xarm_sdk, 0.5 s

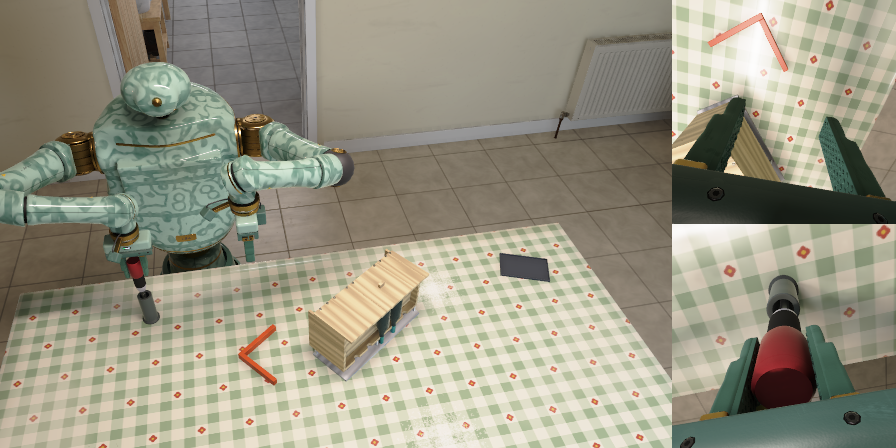R 347 -119 191, 2 0 -100, -1 -100 0, 36. L 471 178 346, 0 -1 -100, -100 0 0, 60. Base. Camera 1489 171 1318, -73 16 -67, 20 98 1
right.set_servo_cartesian([347.4, -118.5, 191.4, 179.8, -1.1, -0.4])
right.set_gripper_position(275)
left.set_servo_cartesian([470.8, 178.2, 346.3, 179.9, -0.7, -90.3])
left.set_gripper_position(467)
base.move(0.0, 0.0, 0.0)

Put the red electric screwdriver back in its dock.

right.set_servo_cartesian([348.5, -118.4, 178.4, 179.8, -1.2, -0.4])
right.set_gripper_position(0)
left.set_servo_cartesian([470.6, 178.4, 346.3, 179.9, -0.7, -90.3])
base.move(0.0, -0.1, 0.0)
